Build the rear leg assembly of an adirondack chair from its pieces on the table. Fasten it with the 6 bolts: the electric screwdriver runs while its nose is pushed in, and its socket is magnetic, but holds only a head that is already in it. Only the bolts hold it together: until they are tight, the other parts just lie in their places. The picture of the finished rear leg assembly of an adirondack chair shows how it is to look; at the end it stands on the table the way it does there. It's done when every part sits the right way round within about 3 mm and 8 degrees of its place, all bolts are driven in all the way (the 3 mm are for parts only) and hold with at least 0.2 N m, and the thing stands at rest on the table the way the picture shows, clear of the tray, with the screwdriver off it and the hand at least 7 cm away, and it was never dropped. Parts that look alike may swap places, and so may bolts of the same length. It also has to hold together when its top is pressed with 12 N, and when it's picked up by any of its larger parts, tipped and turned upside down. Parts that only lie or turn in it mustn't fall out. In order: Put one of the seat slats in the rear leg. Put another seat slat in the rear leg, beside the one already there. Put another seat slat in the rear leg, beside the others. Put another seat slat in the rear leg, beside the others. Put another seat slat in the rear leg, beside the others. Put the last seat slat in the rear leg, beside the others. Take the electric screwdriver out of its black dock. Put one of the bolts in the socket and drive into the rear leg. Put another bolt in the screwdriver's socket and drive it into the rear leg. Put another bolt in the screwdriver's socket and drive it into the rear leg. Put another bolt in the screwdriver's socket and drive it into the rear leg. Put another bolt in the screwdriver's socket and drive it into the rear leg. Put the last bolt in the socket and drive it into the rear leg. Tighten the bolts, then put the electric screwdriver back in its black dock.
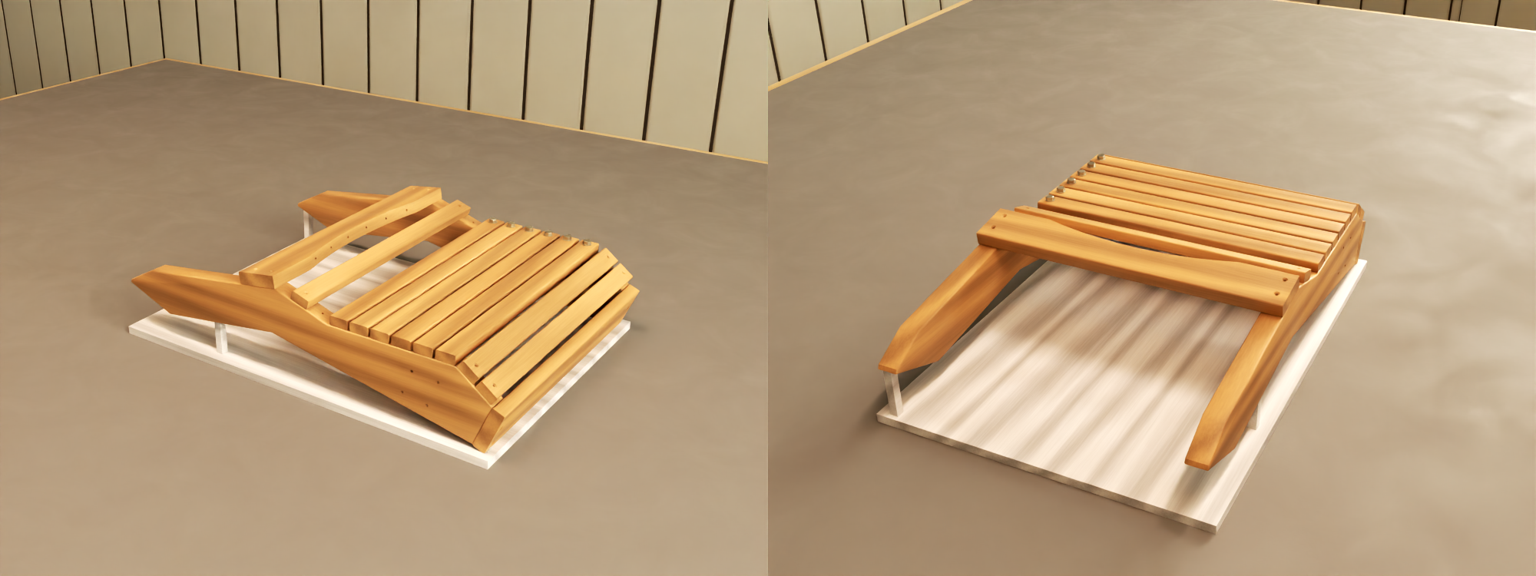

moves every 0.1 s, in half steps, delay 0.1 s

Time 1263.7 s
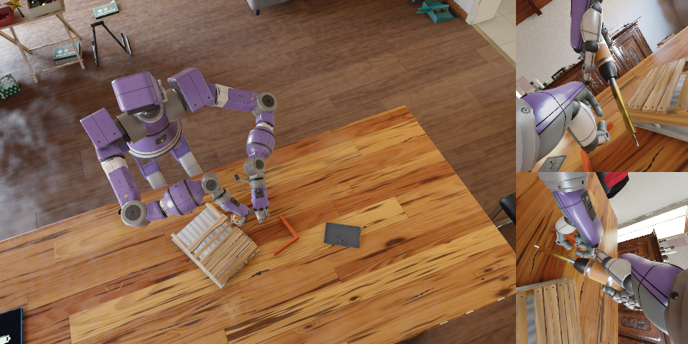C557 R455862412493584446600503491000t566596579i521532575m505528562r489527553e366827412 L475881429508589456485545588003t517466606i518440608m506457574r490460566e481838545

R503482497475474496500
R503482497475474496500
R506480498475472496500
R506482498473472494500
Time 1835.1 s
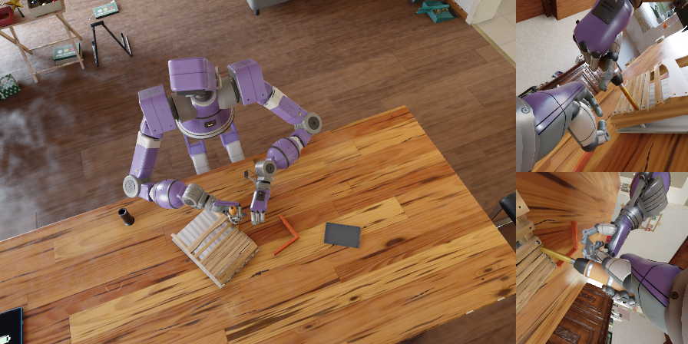C557 R457859410546537419586505551000t566596578i521532575m505528562r489528552e347852457 L470882427492589455516545588002t518466606i518440608m507457574r490460566e528852526

hold
hold
hold
hold
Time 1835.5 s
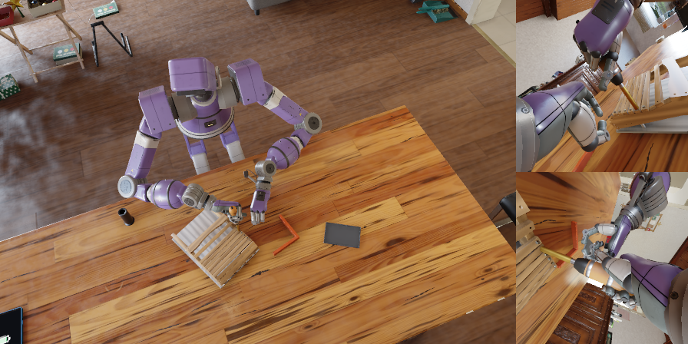C557 R457859410546537419586505551000t566596578i521532575m505528562r489528552e346852457 L470882427492589455516545588002t518466606i518440608m507457574r490460566e528852526

hold
hold
hold
hold
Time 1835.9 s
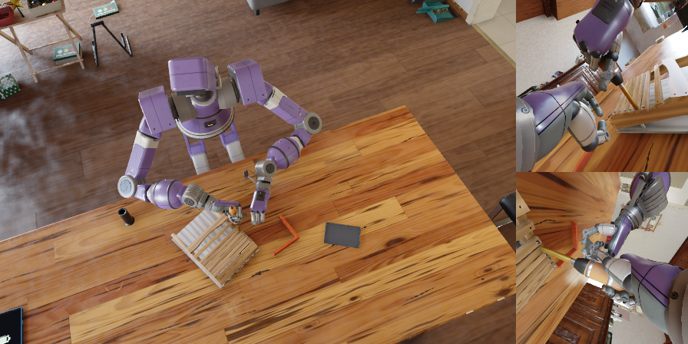C557 R457859410546537419586505551000t566596578i521532575m505528562r489528552e346852457 L470882427492589455516545588002t518466606i518440608m507457574r490460566e528852526

hold
hold
hold
hold
